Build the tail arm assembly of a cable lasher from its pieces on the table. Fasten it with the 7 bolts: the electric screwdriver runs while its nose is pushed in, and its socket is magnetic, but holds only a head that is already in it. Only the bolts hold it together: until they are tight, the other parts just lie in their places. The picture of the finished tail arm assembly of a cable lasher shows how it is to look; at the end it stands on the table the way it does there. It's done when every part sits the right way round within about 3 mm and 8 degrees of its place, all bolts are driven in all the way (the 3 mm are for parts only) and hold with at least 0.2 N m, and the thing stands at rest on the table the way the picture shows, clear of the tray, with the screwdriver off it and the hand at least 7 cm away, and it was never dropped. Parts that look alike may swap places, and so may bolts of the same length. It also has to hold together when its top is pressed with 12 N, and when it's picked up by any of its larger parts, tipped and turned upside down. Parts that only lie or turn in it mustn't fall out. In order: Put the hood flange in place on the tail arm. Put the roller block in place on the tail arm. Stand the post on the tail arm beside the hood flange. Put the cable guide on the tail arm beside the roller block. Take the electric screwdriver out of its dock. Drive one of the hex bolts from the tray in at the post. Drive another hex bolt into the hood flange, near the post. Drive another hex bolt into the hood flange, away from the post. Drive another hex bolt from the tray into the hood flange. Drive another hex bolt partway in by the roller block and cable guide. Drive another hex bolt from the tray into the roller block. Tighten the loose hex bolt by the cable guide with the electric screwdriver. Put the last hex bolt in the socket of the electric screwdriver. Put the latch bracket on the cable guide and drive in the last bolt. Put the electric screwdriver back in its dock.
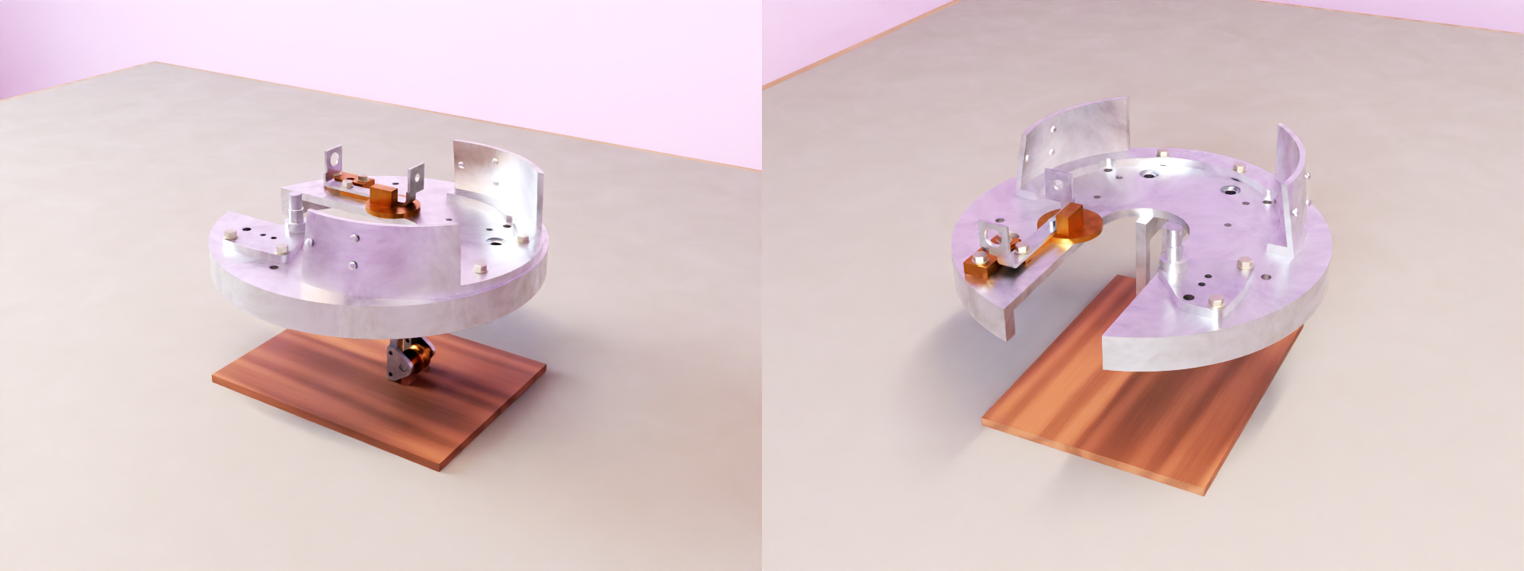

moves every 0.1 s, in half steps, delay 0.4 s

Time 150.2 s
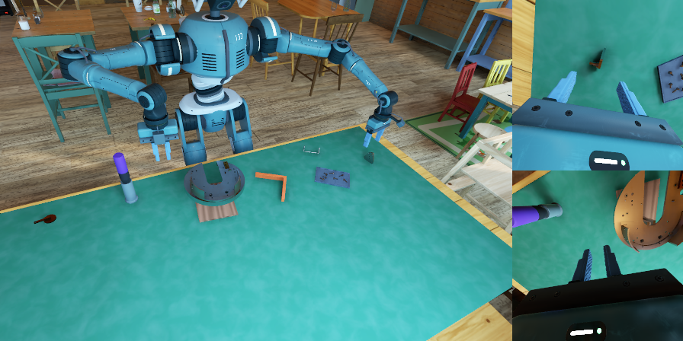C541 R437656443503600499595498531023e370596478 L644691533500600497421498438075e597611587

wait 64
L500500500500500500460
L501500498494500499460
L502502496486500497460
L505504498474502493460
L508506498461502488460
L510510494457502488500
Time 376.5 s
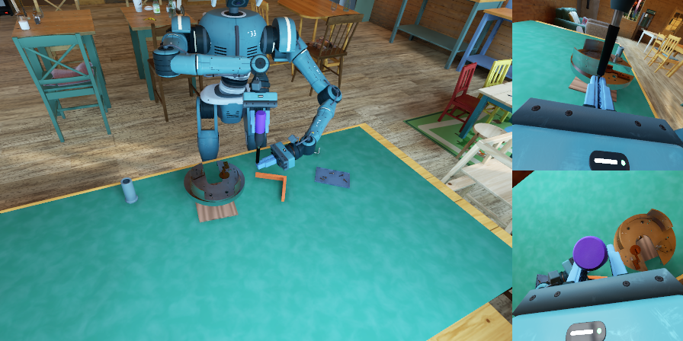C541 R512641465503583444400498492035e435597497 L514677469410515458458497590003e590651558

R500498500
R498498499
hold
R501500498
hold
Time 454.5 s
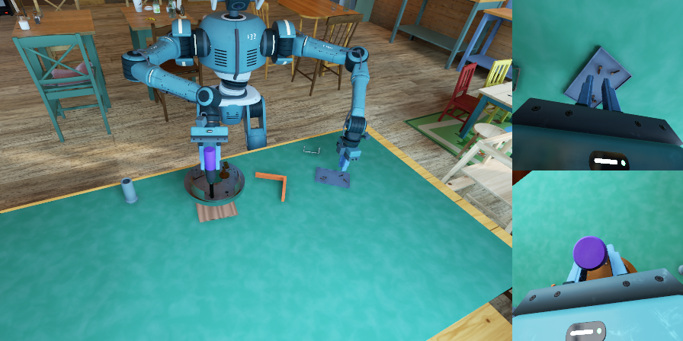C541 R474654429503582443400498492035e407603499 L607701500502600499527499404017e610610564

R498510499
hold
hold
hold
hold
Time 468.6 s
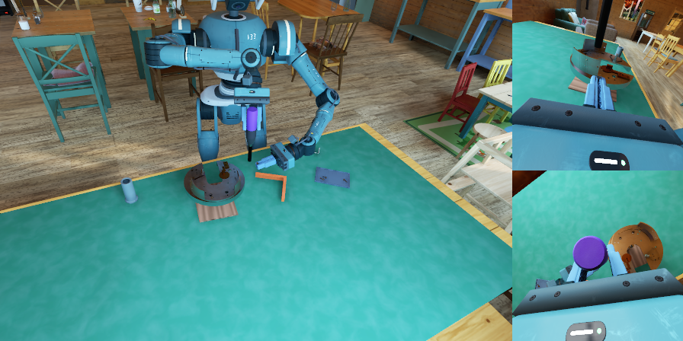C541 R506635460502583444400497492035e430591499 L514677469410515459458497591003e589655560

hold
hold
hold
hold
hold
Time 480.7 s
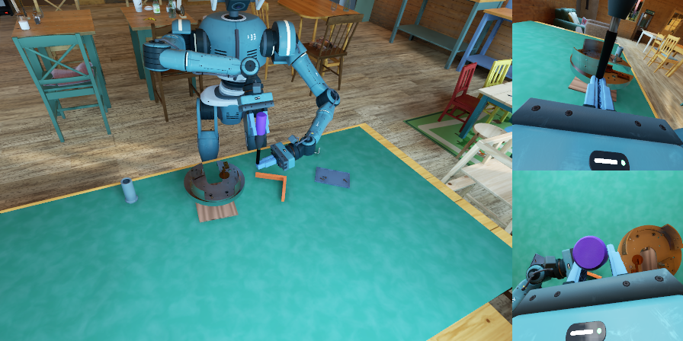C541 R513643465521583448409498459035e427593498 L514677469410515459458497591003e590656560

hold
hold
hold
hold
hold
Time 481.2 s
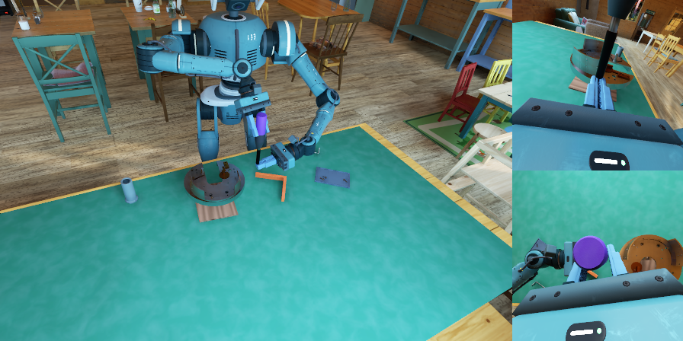C541 R514643465531583453418498443035e421595498 L514677469410515459458497591003e590656560

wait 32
L500500500500500500514
L500500500500500500506
hold
R500492500
R500486500
R495474493500504500500 L502500501
R488466484500508500500 L504500502
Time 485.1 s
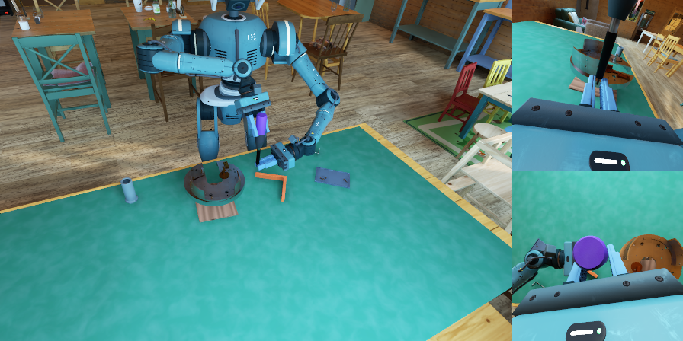C541 R514643465530583453418498443035e421595498 L514677469410515459458497591008e590656560

R474464465500516500500 L518498510498500499500
R456470446502526501500 L534496517499500497510
R441478429502534501500 L555498521497500489500
R432486417500538500500 L569504524491502479500e544462528
R428494415498540499500 L582514522486504463500
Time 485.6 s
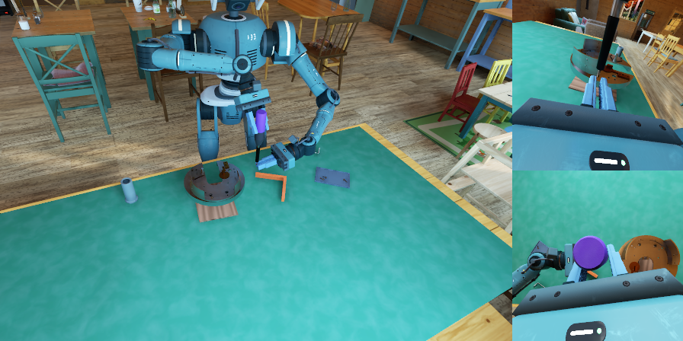C541 R513639463529583452416498445035e421593499 L514677469410515459458497591007e590656560

R430502420497538501500 L591524518484504450500
R441520433497532501500 L593530517483508443500
R454538450498524499500 L597532519483512440500
R474550472498516499500 L596530521484514439500
R489550487 L596530521486516438500
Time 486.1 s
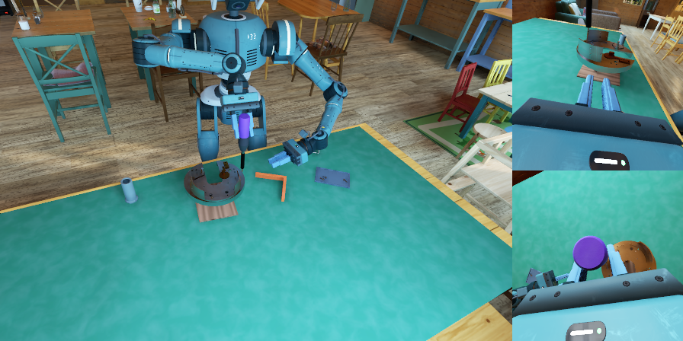C541 R498634444514583446404498473035e418591499 L529678475413527458459509591017e599648566

R498538499 L598530522490522440500
R501524503 L602532522491524441500
R501510503 L602532522496526441500
L600530521498528442500
L598526517500530441500
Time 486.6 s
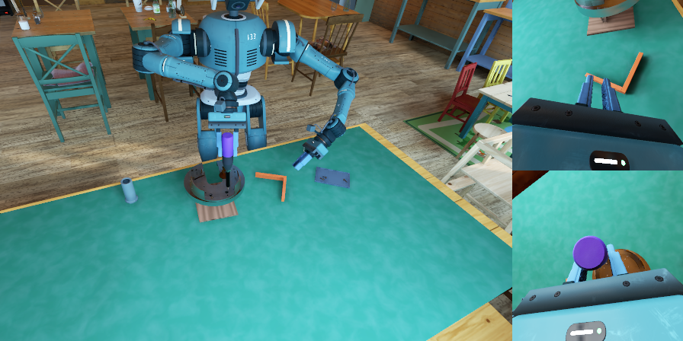C541 R487644433503583444400498492035e418596498 L553686480434563460483539590017e608635572

L598526517504530443500
L598524522507532445500
L597526526512534445500
L593524526514532449500
L586520522515530456500
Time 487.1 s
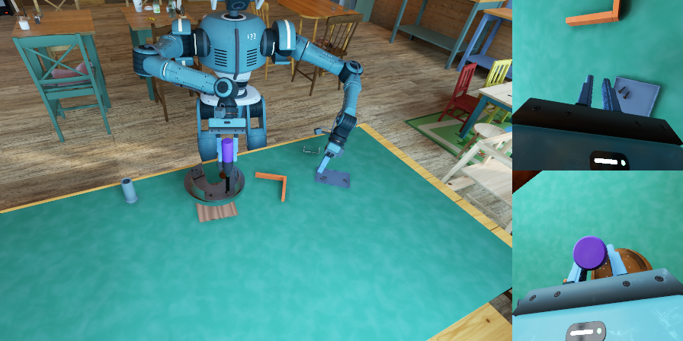C541 R487648433503583444400498492035e417598498 L579694486467589470528540587017e611628574

L566514518511522467500
L542508511507514479500e499492493
L520502504504508489500
hold
hold
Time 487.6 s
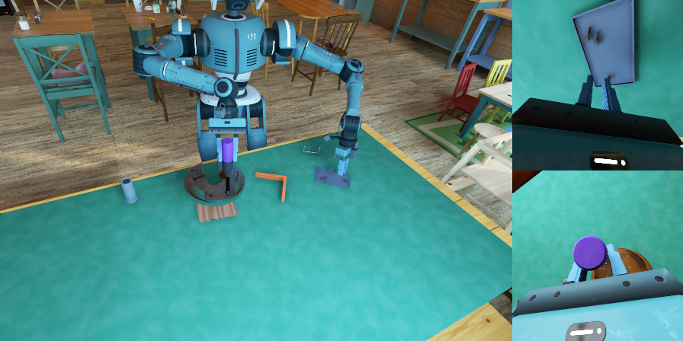C541 R487648433503583444400498492035e417598498 L603701493505599484565509576017e611626572

hold
hold
hold
hold
hold
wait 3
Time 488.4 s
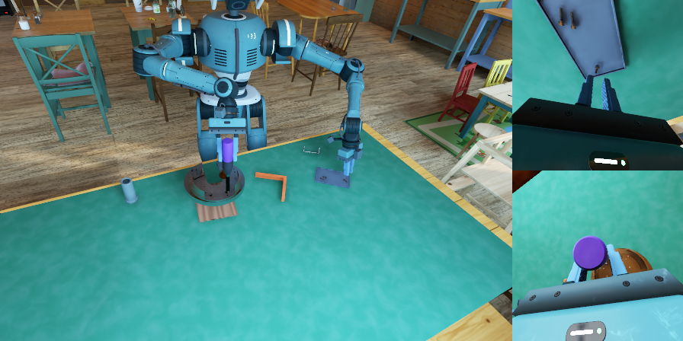C541 R487648433503583444400498492035e418597498 L609702494514598487571500571017e611625571

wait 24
R500500500
R498504499
R498508499
R498508499
R500506500
R499504502
R499504502
hold
hold
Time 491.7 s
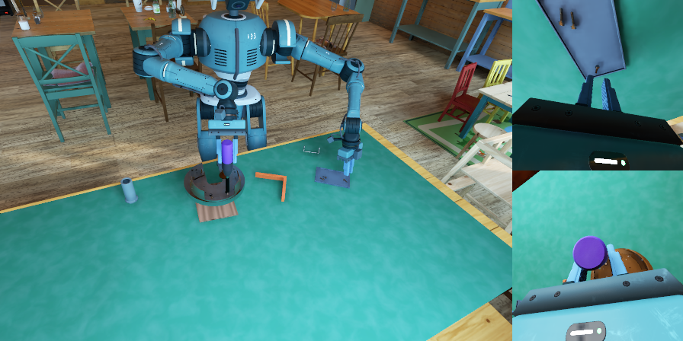C541 R487650433503583444400498492035e417598498 L609702494514598487570500571017e611625571

R500504500
hold
hold
hold
hold
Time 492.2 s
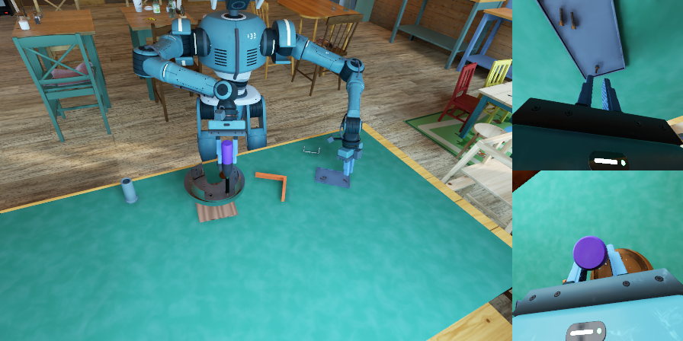C541 R487650433503582443400498492035e417598498 L609702494514598487570500571017e611625571

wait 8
Re501510498
hold
hold
R500502500
hold
hold
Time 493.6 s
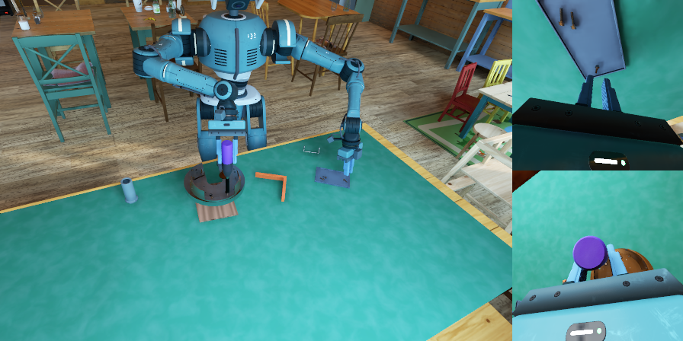C541 R487650433503582443400498492035e417599498 L609702494514598487570500571017e611625571

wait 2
R500500500
R502500501
R502498501
hold
R501498503
hold
R498496504
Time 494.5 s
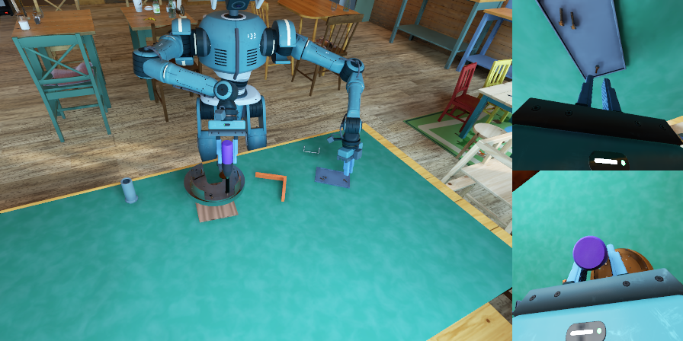C541 R487650433503582443400498492035e417599498 L609702494514598487571500571017e611625571

hold
R497498501
R498500499
R497500496
R500500496
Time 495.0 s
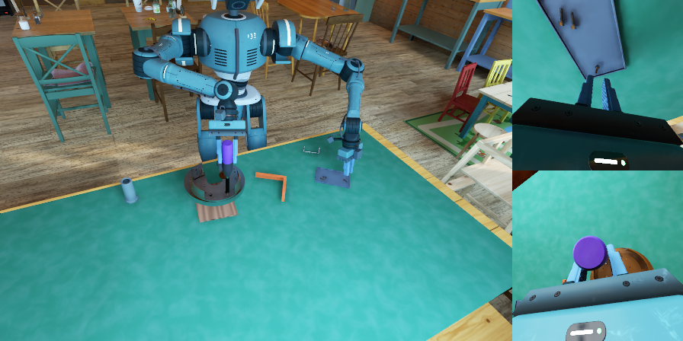C541 R487650433503583444400498492035e417599498 L609702494514598487571500571017e611625571

hold
R504500500
hold
R504500502
R503500504
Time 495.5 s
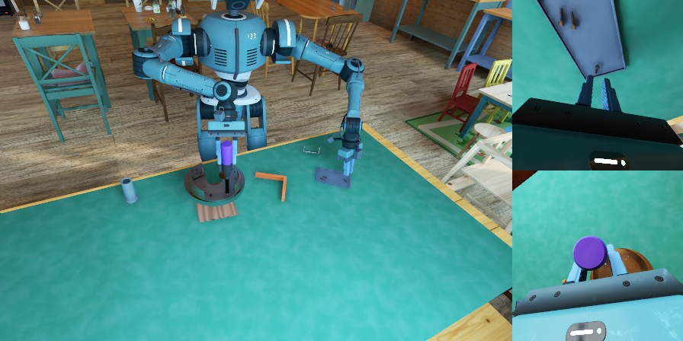C541 R487650433503583444400498492035e417600498 L609702494514598487570500571017e611625571

R502500505
R500500504
R496500503
R496500503
R496500500
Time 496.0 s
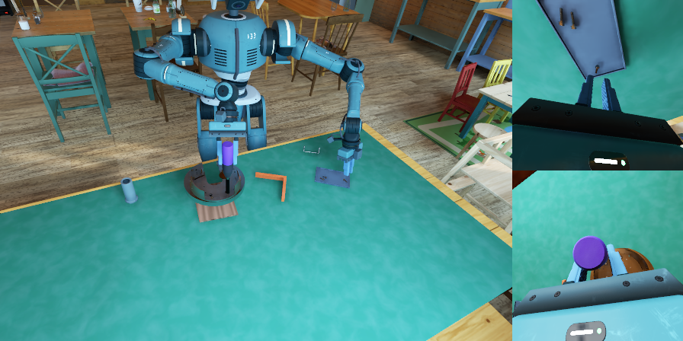C541 R487651433502583444400497492035e418600498 L609702494514598487570500571017e611625571

R496500498
R497500496
R500500496
R502500496
R505498498
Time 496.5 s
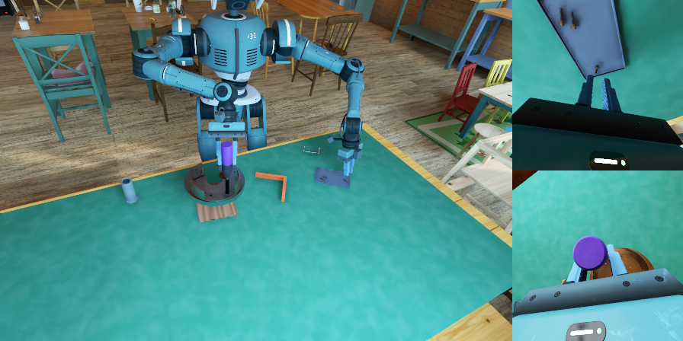C541 R487651433503582443400498491035e417600498 L609702494514598487570500571017e611625571

R504498500
R502500501
R499500502
R498500504
hold
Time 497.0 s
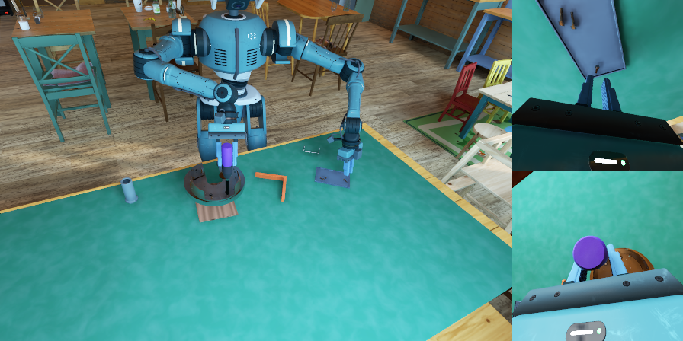C541 R487652433503583444400498492035e418600498 L609702494514598487571500571017e611625571

hold
hold
hold
hold
Re500508500
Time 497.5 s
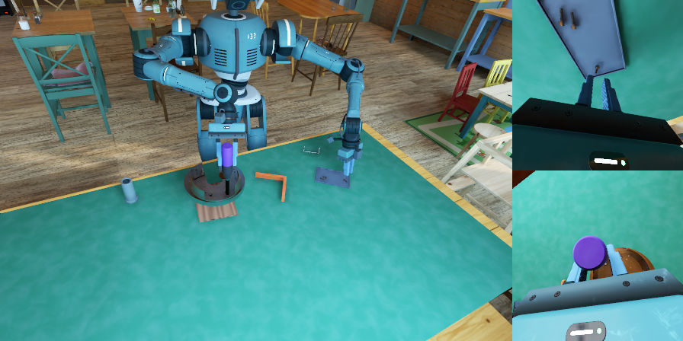C541 R487652433503583444400498492035e417601498 L609702494514598487570500571017e611625571

hold
hold
hold
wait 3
R500500500
R500504500
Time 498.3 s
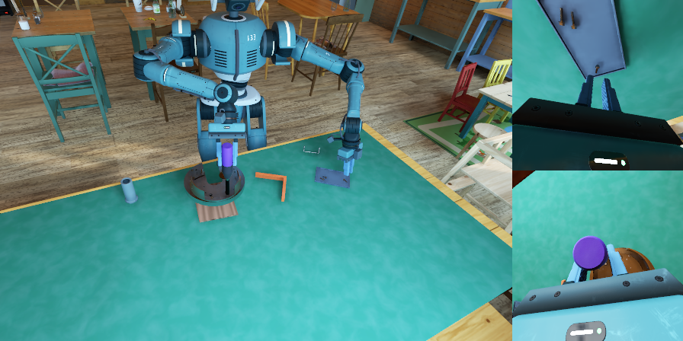C541 R487652433503583444400498492035e417602498 L609702494514598487570500571017e611626571

R500506500
R500510500
hold
R500508500
R500508500
R500510500
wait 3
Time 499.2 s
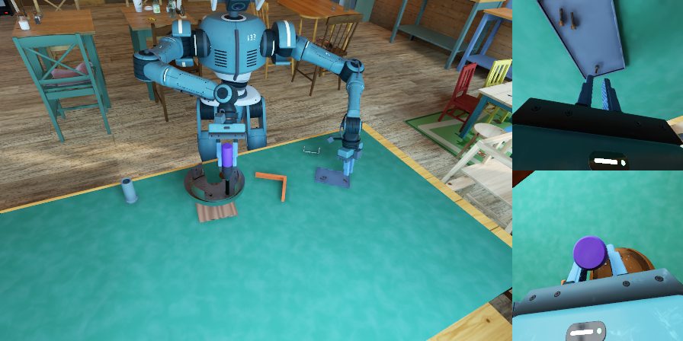C541 R487653433503583444400498492035e417602498 L609702494514598487570500571017e611626571

hold
hold
hold
R500510500
hold
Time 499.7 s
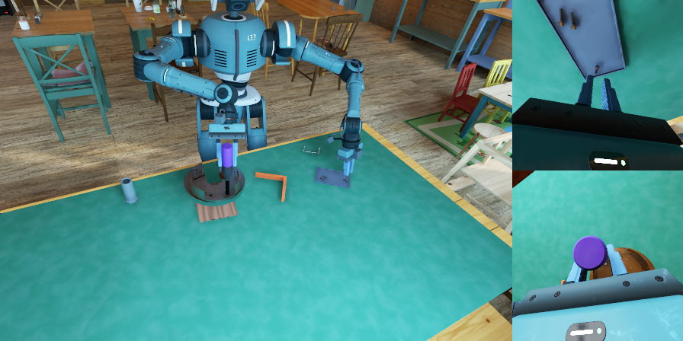C541 R487653433503582444400498492035e417602498 L609702494514598487571500571017e611626571

hold
hold
R500510500
hold
hold
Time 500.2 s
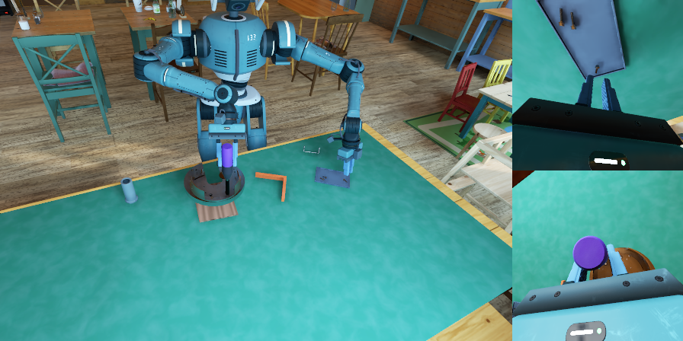C541 R487653433503582443400498492035e417602498 L609702494514598487571500571017e611626571

hold
R500510500
hold
hold
R500510500
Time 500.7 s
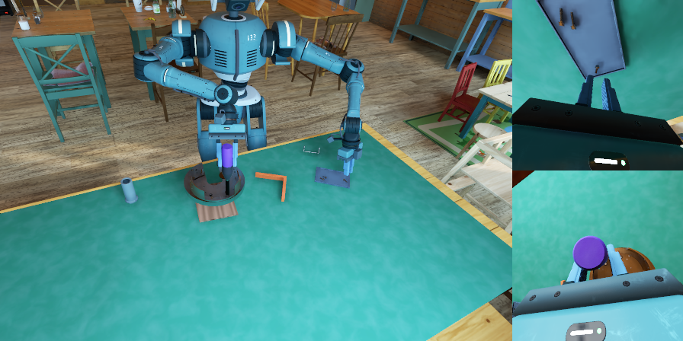C541 R487653433503582443400498492035e417602498 L609702494514598487570500571017e611626571

hold
hold
R500510500
hold
hold
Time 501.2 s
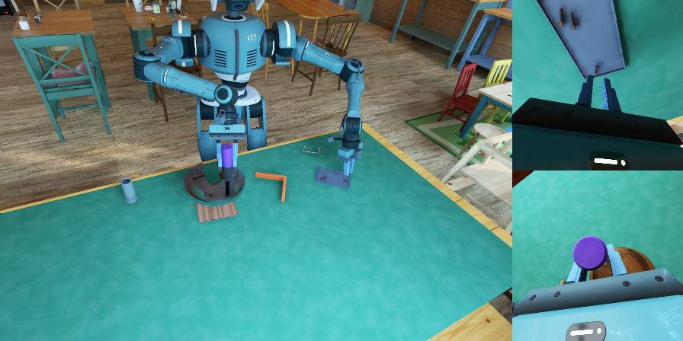C541 R487653433503582443400498492035e417602498 L609702494514598487570500571017e611626571

R500510500
hold
hold
R501510498
hold
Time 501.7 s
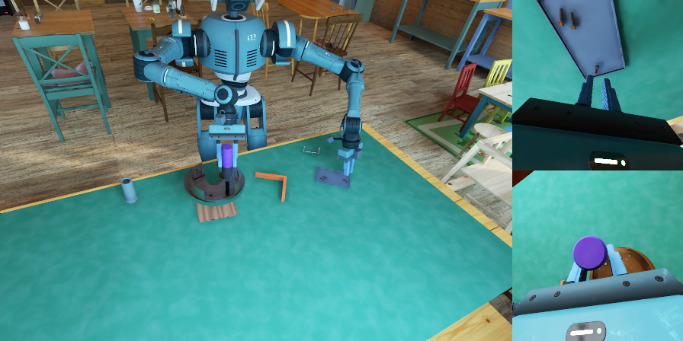C541 R487654433503582443400498492035e417602498 L609702494514598487570500571017e611626571

R500510500
R500510500
hold
L500502500500500500492
L498506499
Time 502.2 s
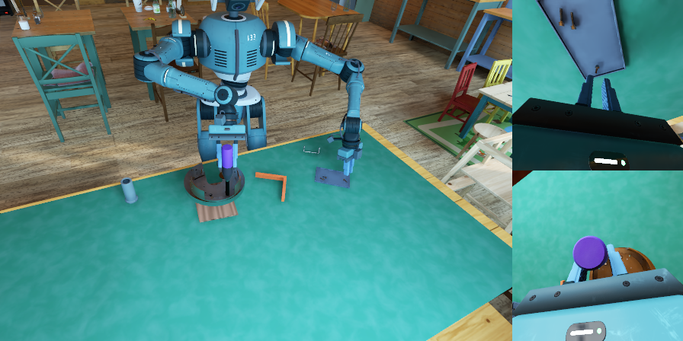C541 R487654433503583444400498492035e417603498 L609702494514598487570500571017e611626571

R500510500 L497512496
L499520493
L501528489
R500510500 L502532488
L505530491500502500500
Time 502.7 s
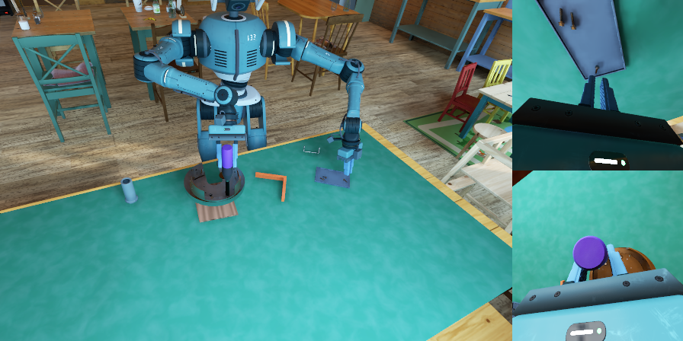C541 R487654433503582444400498492035e417603498 L609702494514598487570500571008e611626571

L504526493
L503520495
R501510498 L500512496
L501508498
hold
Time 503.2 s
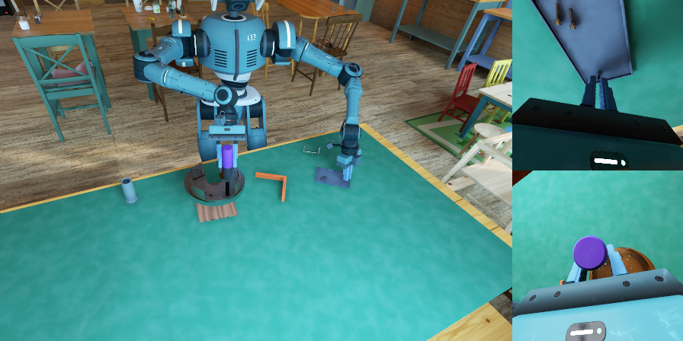C541 R487654433503582443400498491035e417603498 L609709492514598487571500571009e609629568

hold
R500512500
hold
hold
R501510498
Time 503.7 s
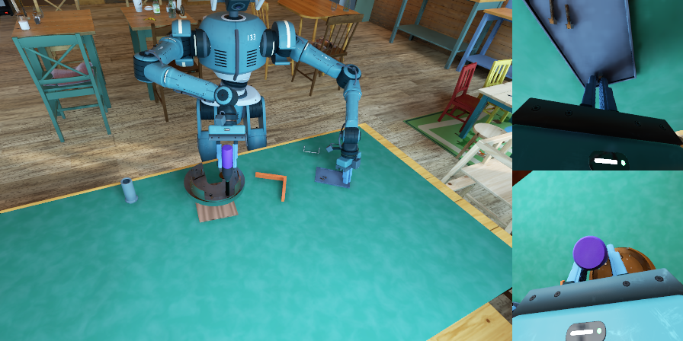C541 R487654433503582443400498492035e417603498 L609712491514598487571500570009e608630567

hold
hold
L500504500500500500492
L500502500
hold
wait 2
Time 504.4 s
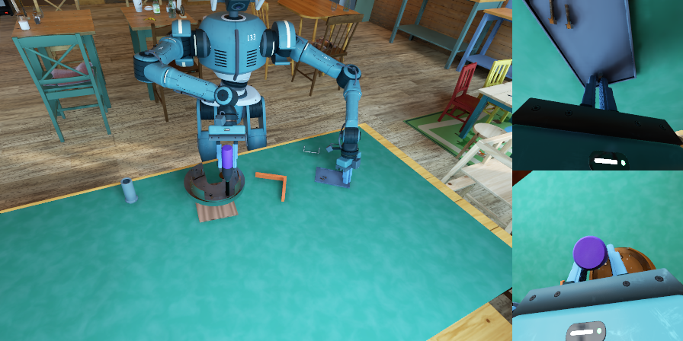C541 R487654433503582443400498492035e417603498 L609712491514598487571500570009e608630567

hold
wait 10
L498494499
L496486498
L492472498500496504500
L480464496497492510500
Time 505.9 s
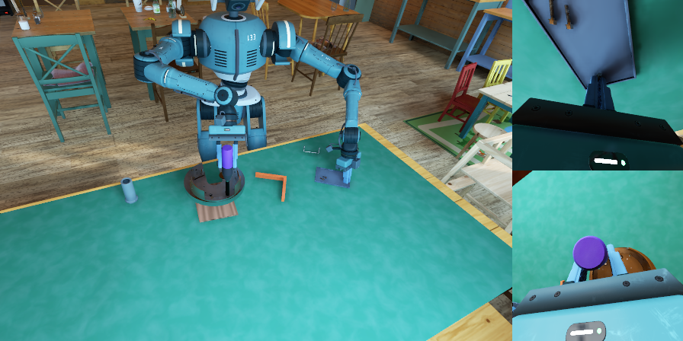C541 R487654433503582443400498492035e417603498 L609712491514598487571500570003e608630567

L454460488493484521500
L428464481490474531500e503488504
L408468477489468542500
L394472476489464549500
L391476479493464551500
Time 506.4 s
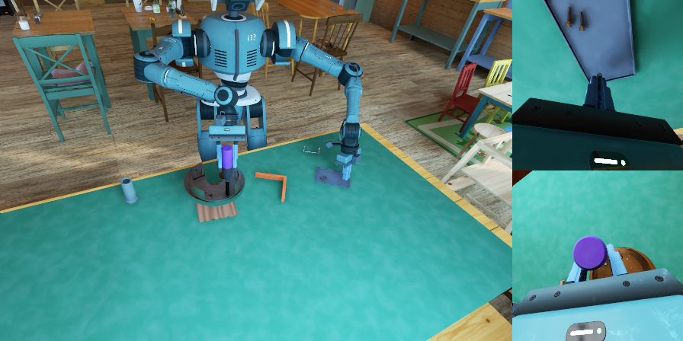C541 R487654433503582443400497492035e417603498 L606705491509598485568504573003e609628568

L391472479494464552500
L391470482498466554500
L393468483501466556500
L393466483506468556500
L392462480508470557500
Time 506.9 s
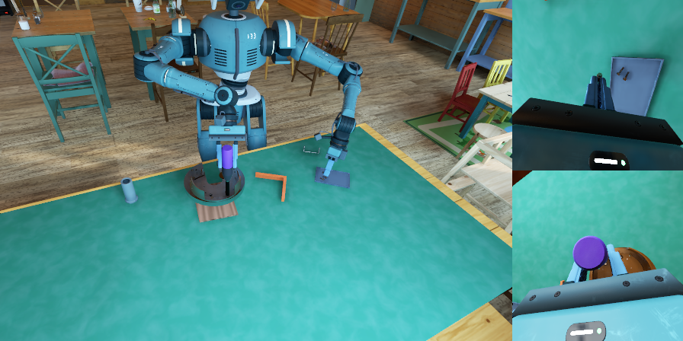C541 R487655433503582443400497492035e417602497 L581697485477594474535533588003e610628569

L393460478510474556500
L395462479513476555500e483524481
L395462479517478557500
L395460479518480558500
L396466482519484554500
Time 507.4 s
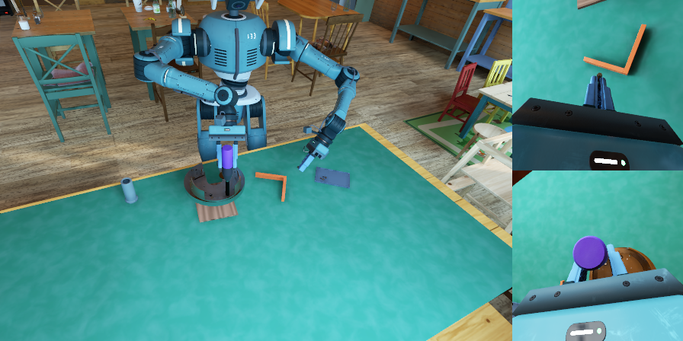C541 R487655433503582443400497492035e417602497 L553687479443574465489535593003e608633568

L402474483518486546500
L418488483513490535500
L437498482506494522500
L458506486504498509500
L474506488501500503500
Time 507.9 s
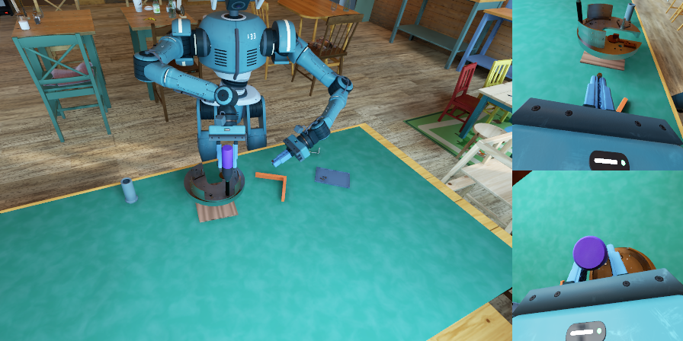C541 R487654433503582443400497492035e417602497 L526677474419545462461507592003e601642562

hold
L497502496
L501502498
hold
hold
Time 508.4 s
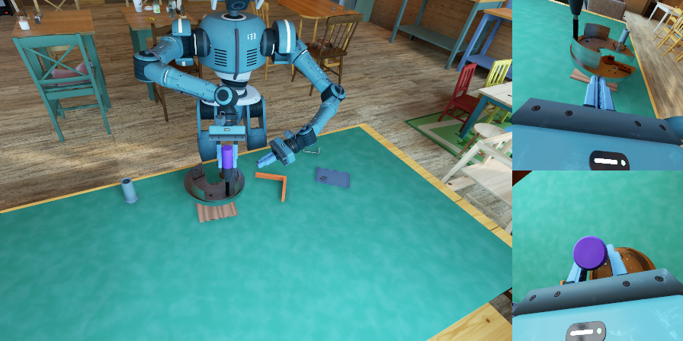C541 R487655433503582443400498492035e417602497 L514677470415535461457497590003e594648557

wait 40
R500506500
R499498502
R500484500
R500468500
R500440504
R503426511
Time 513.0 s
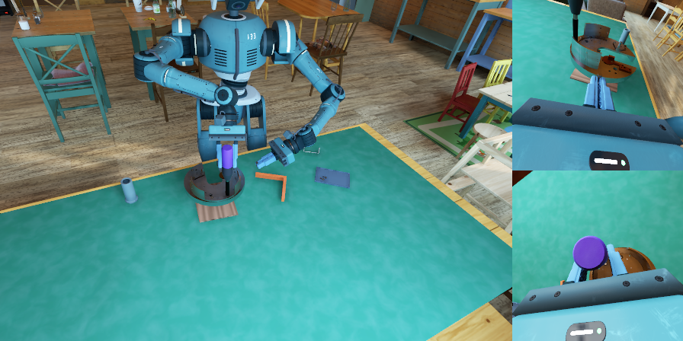C541 R487654433503582443400498492035e417602498 L514677470415535461457497590003e593648557

R514426521
R526440535
R542460557
R554478573
R562488582
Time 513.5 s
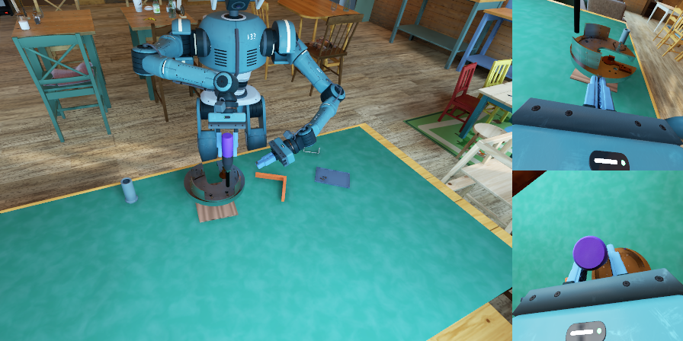C541 R487642434503583444400498492035e417597498 L514677470415535461457497590003e593648557

R564494583
R562500578
R557504567
R545510552
R527514533
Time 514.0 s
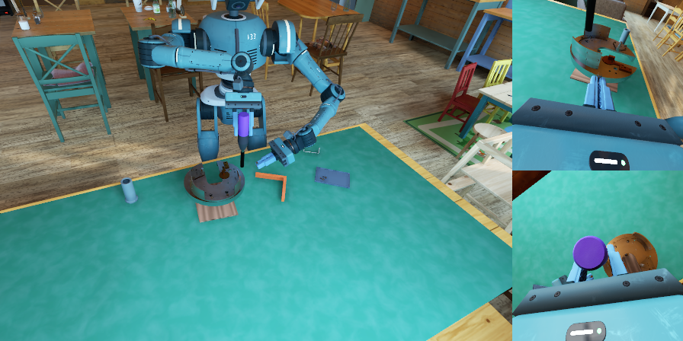C541 R500634452503583444400498492035e423591499 L514677470415535461457497590003e593648557

R512514516
R504510505
hold
hold
hold
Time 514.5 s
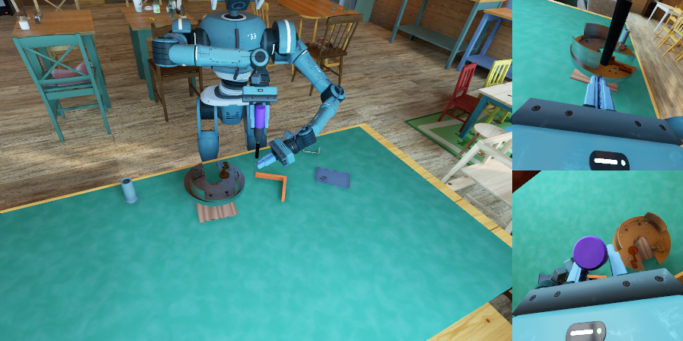C541 R511637465503583444400498492035e434590499 L514677470415535461457497590003e593648557

hold
hold
hold
R500498500
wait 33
R500500500
R500508500
R501516498
R501518498
R499514497 L500498500
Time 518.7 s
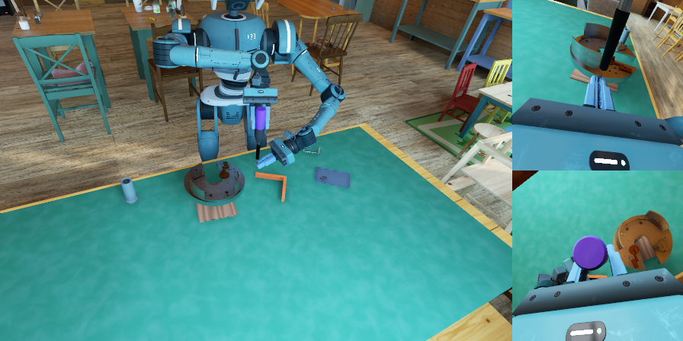C541 R512638465503583444400498492035e435591499 L514677470415535461457497590003e593649557

R498506499
hold
hold
hold
hold
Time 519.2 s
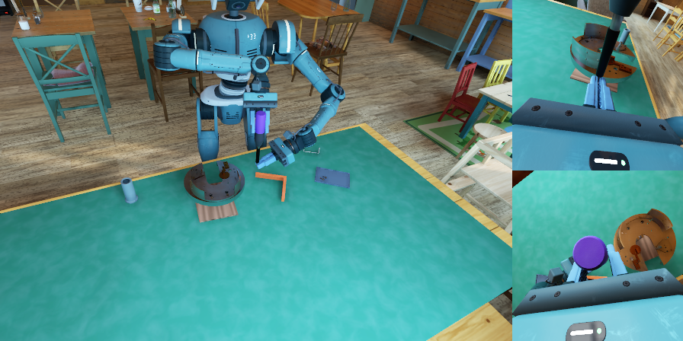C541 R512642465503583444400498492035e435592499 L514677470415535461457497590003e593648557

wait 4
R501500503
R502500505
hold
R499500502
R496502500
R494502499
R496500498 L500498500
R500500500
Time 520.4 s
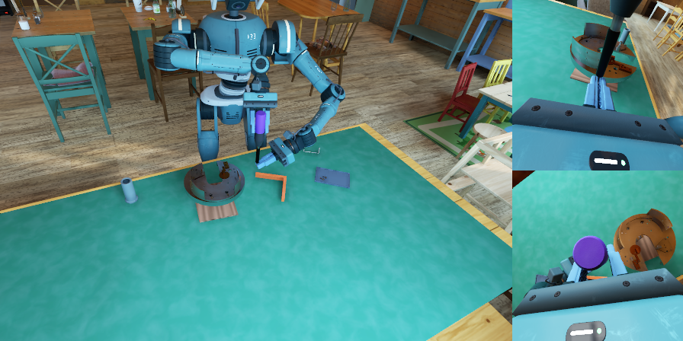C541 R512642465503582443400498492035e435592499 L514677470415535461458497590003e593648557

R504500502
R507500504
R506500501
R501500498
R495500497
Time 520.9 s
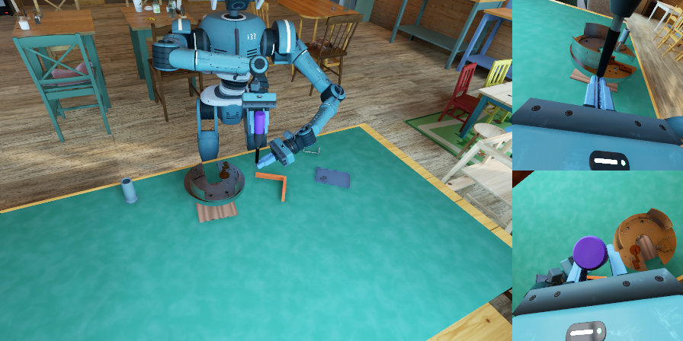C541 R511642465503583444400498492035e434593499 L514677470415535461458497590003e593648557

R493500496
hold
R501500498
R504500500
R506500501
